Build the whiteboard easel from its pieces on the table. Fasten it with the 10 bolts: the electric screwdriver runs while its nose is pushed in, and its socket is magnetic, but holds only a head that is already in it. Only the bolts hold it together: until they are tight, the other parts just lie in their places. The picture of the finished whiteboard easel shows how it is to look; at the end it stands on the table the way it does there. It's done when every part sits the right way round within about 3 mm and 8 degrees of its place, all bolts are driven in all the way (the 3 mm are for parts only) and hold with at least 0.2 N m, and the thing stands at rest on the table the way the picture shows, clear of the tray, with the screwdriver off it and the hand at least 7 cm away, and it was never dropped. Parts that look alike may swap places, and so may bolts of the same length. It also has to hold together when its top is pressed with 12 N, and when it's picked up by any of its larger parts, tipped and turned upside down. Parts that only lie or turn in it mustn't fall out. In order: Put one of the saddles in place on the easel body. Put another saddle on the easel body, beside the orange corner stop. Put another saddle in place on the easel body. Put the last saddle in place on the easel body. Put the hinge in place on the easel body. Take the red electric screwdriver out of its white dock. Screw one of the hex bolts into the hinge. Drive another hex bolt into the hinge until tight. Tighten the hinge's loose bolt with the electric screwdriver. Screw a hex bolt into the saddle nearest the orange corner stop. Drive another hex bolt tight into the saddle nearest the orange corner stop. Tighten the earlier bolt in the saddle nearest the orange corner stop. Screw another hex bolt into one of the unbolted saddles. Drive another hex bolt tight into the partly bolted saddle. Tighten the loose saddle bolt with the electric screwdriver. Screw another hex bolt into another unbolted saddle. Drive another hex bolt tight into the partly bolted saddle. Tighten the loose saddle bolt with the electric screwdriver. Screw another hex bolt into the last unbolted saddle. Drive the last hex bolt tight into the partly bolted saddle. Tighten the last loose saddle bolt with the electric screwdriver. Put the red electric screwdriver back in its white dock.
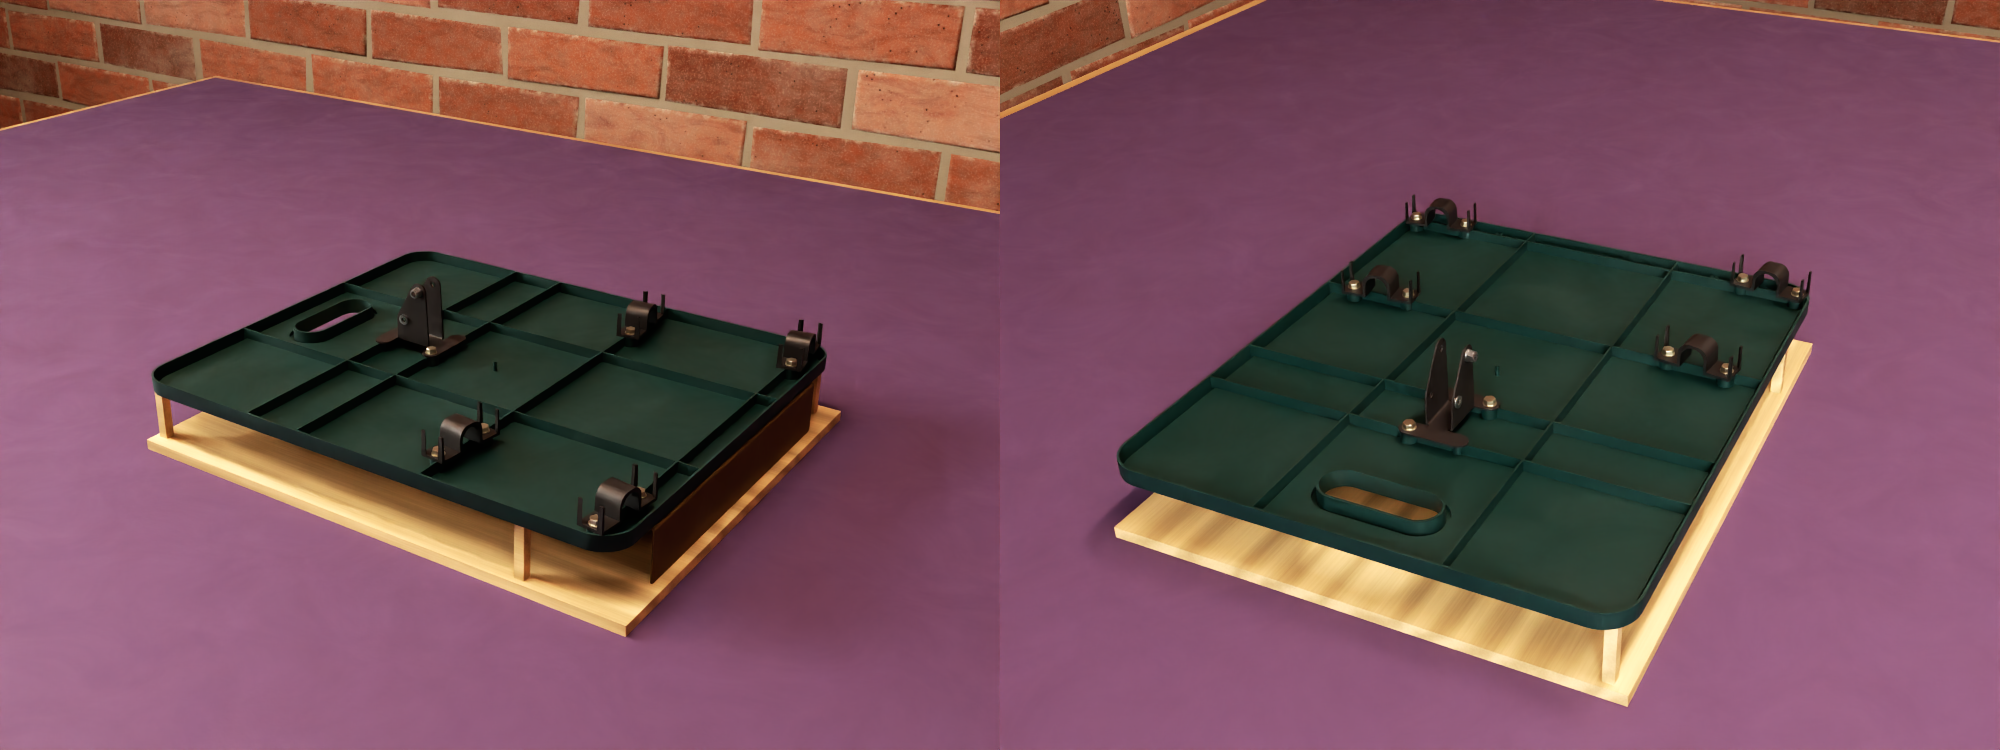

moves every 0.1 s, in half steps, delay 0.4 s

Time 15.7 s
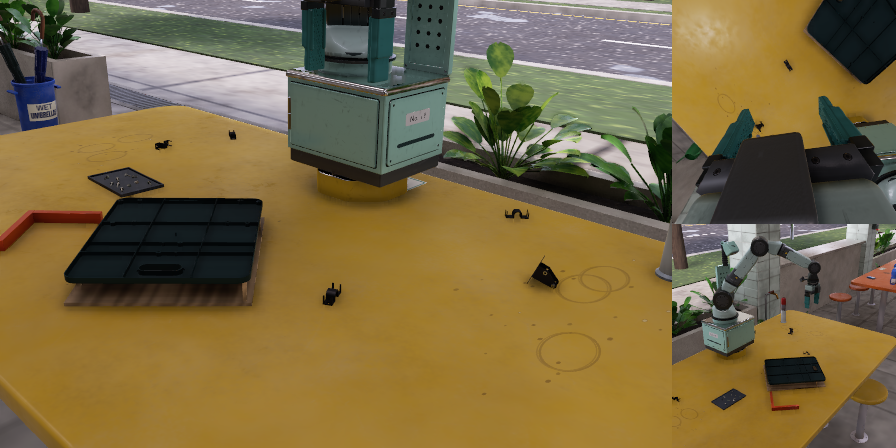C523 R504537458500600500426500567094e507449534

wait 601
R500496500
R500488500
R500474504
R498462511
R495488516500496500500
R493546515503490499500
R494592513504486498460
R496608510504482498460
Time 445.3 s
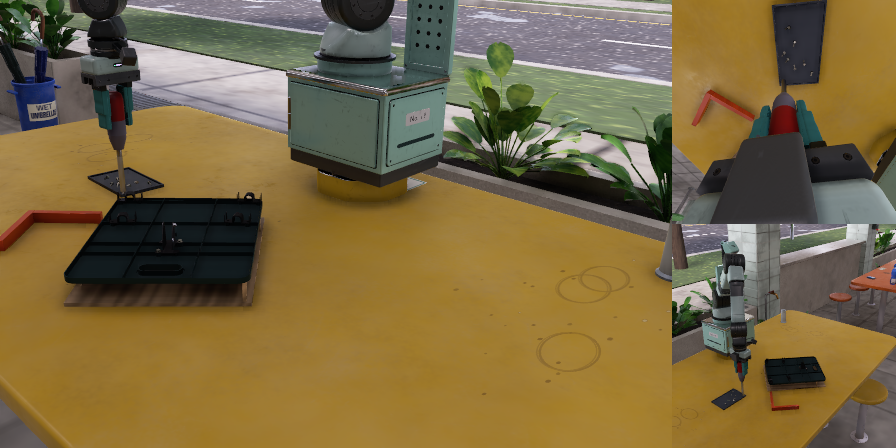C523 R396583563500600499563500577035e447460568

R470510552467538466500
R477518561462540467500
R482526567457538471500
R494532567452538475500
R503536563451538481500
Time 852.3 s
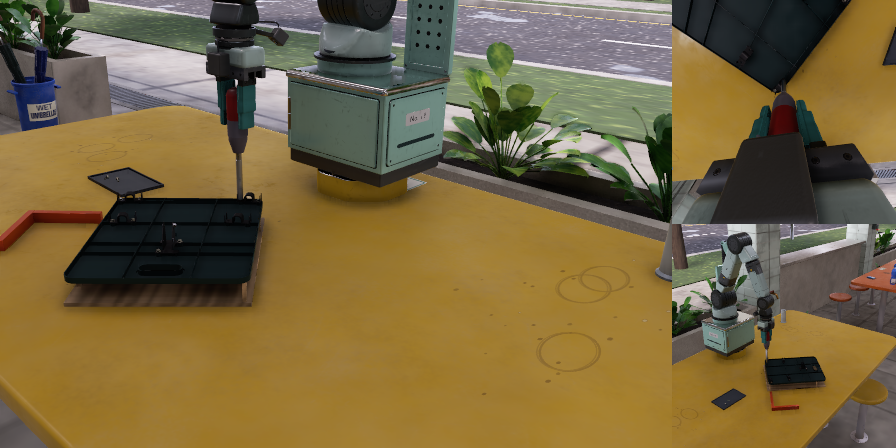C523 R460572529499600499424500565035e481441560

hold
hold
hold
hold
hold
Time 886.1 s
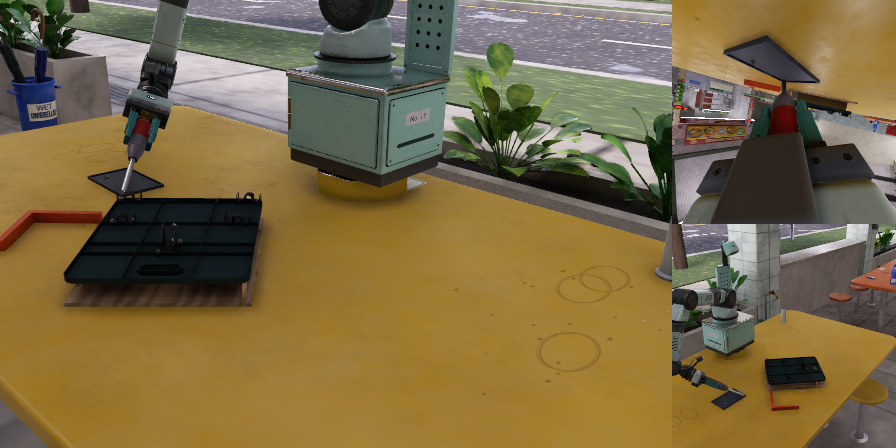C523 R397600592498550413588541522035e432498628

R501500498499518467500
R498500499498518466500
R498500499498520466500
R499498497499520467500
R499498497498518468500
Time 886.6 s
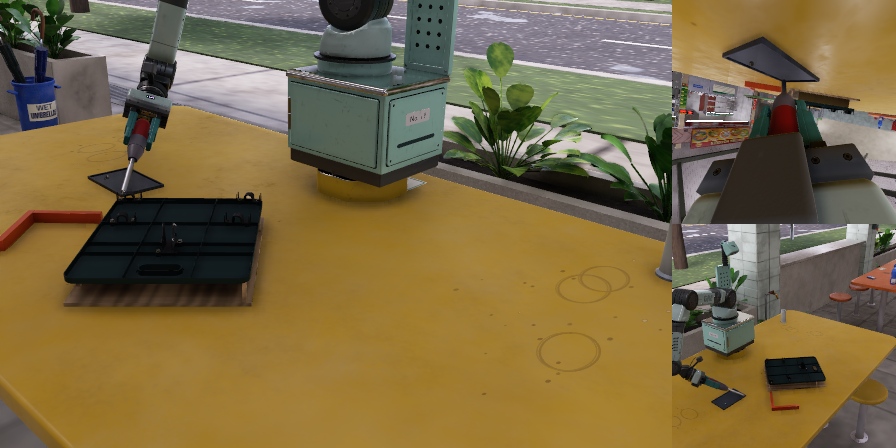C523 R397600592499550413596526513035e431498627

R498500499498518468500
R498500499499520467500
R499498497499520467500
R501498498499520467500
R501500498498518468500
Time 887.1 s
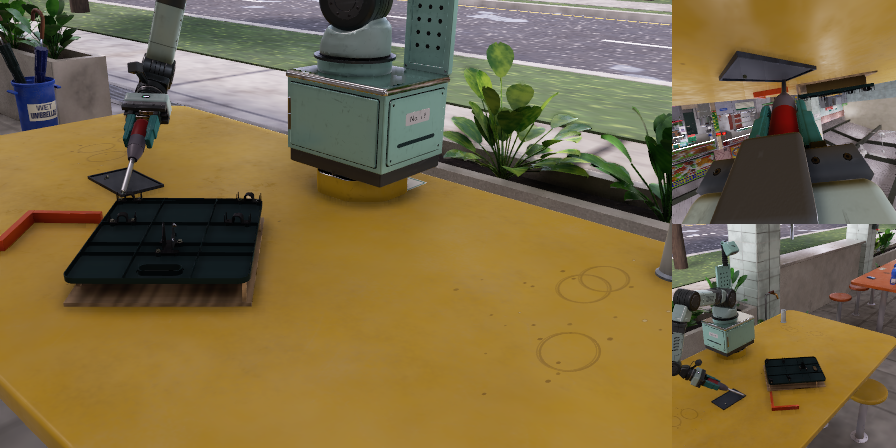C523 R397600592499550413600495496035e429499624

R500500500498518468500
R498500499498518468500
R500500500498514477500
R500504500494502499500
R501508503491492518500
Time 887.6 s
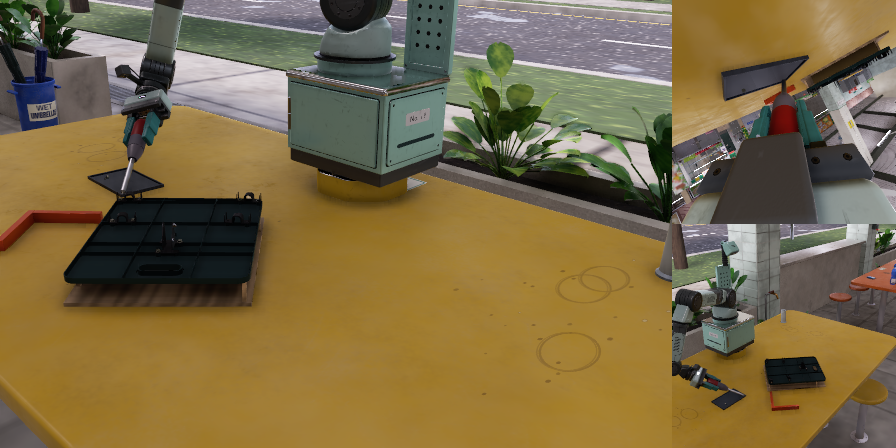C523 R397600592499550413592466480035e428499621

R501508503490486527500
R501508503490486527500
R502510501490486527500
R502508501490486527500
R503504499495486527500
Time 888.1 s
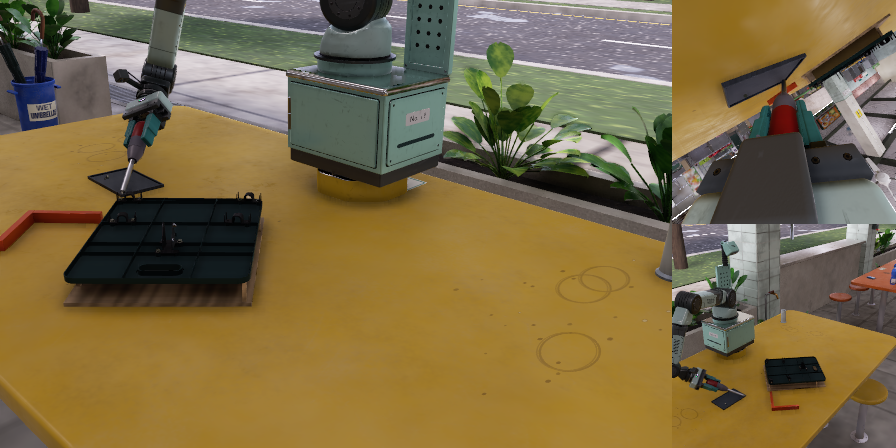C523 R397602593499545411592466482035e428502624

R503500499497488524500
R502496501
R501496506
R501494510
R499492516502500501500
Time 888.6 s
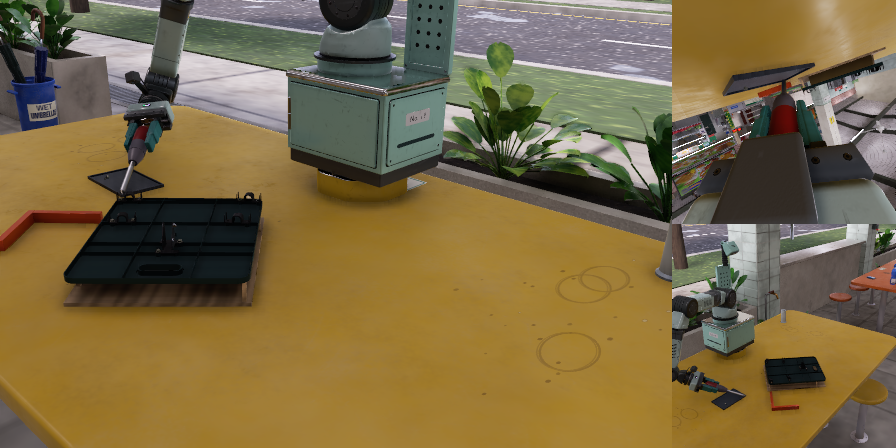C523 R397603593498540408599490493035e429507628

R498490518
R500490519504500500500
R501492517504500500500
R501492514
R500496512
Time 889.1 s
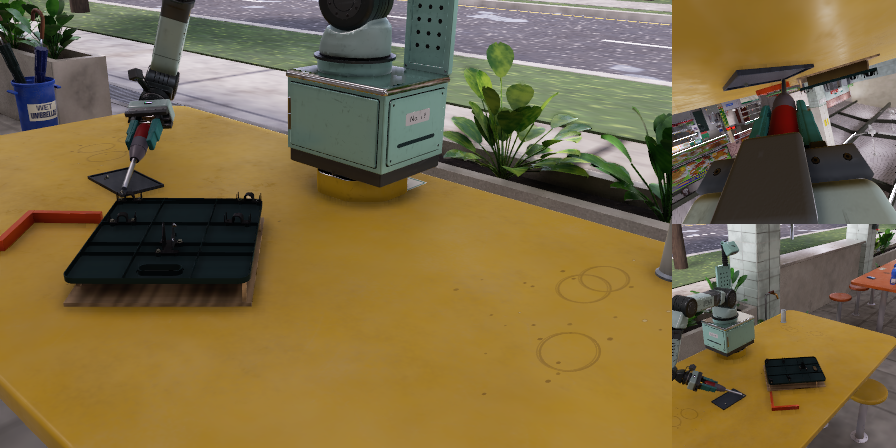C523 R397602596499541409599491495035e430506629

R499498509500500500500
hold
hold
hold
hold
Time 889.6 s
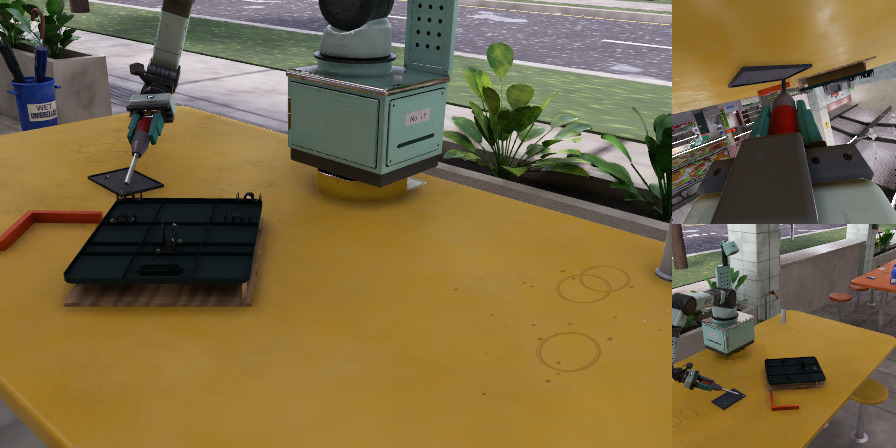C523 R397601600499543410599491495035e431504630

Re512498522
hold
hold
R500498500
hold
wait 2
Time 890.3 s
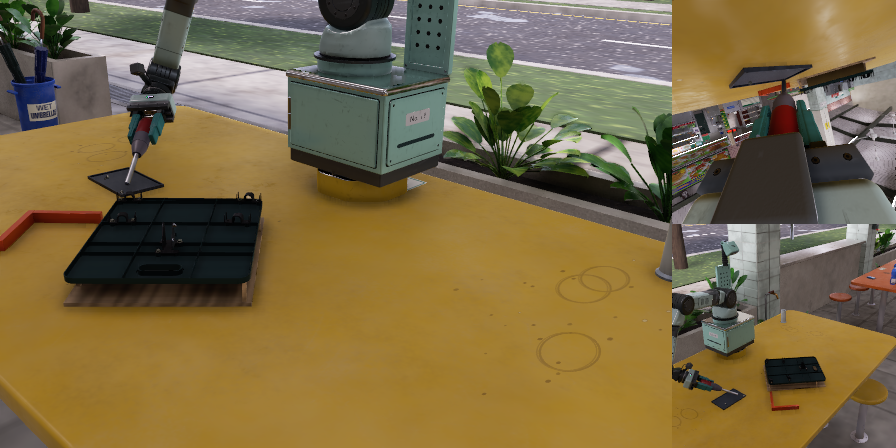C523 R397601600499543410599491494035e432504633

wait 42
R498498499501496503500
R494498499502492508500
R488498497502486513500
R483496497500478519500
R476494492501468529500
R470494491502462534500
R469494490501460533500
R472494492498464529500
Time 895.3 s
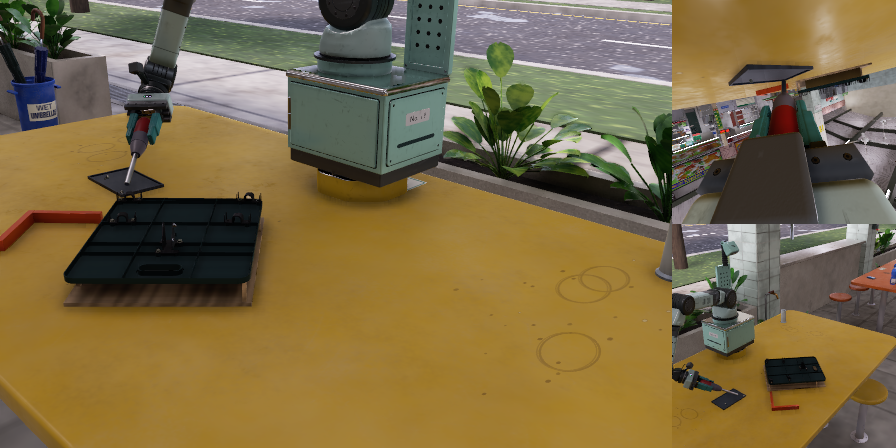C523 R395600600503544410600498503035e431506631

R478494494497472524500
R484496495497480517500
R489498495498486511500
R492498497499490509500
R494498499499494506500
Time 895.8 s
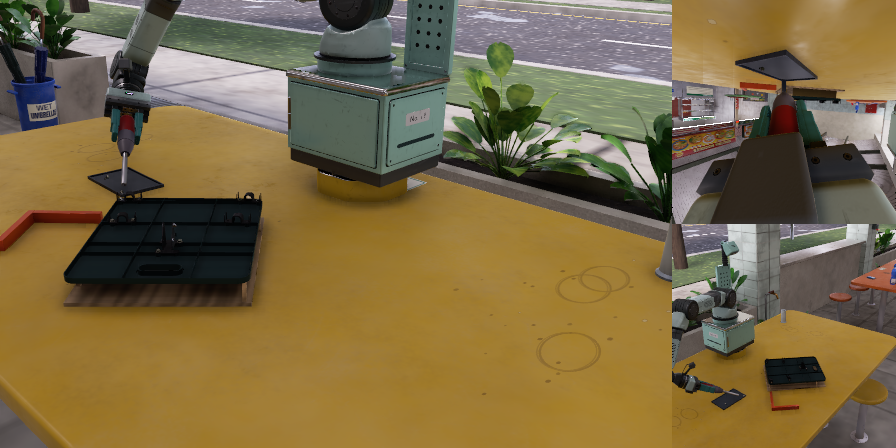C523 R388599598519548415590526535035e428511626

R497498498498494503500
R498498499499496502500
R498498499499498502500
R497498501499498502500
R499498502499498502500
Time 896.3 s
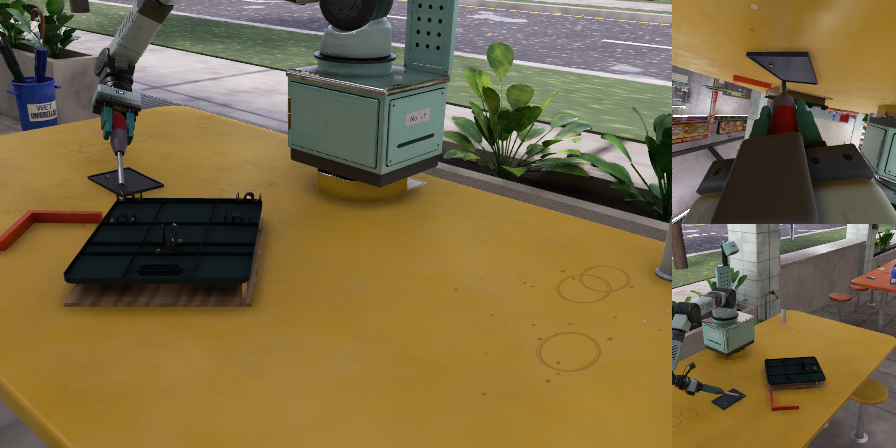C523 R385599597524549416583534544035e427514625

R500498500
hold
hold
hold
hold
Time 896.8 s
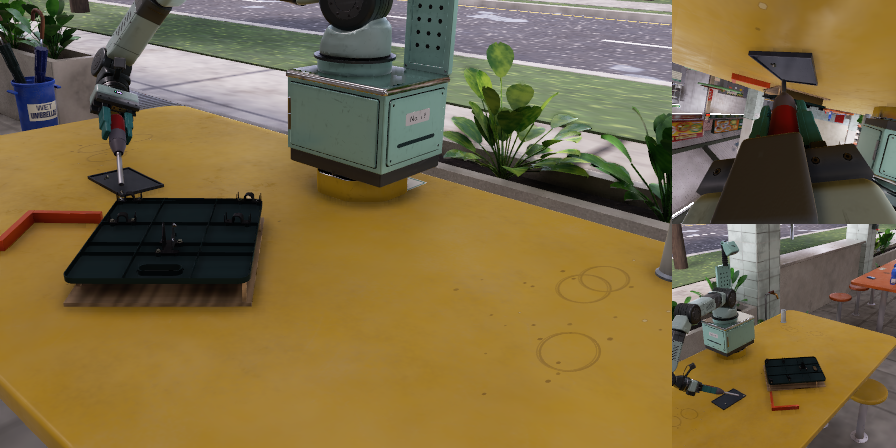C523 R385599596526549417581536546035e427515625

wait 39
R501500498
R501500494
R503500488
R503500483
R505504484
R504506486
R505506489
R503504492
